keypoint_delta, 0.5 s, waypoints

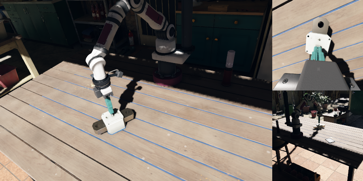R -191 555 633, 1 100 0, -51 0 86, 0. Camera 650, -8 59 80, 99 14 0

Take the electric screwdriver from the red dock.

R500477499530501451472501549
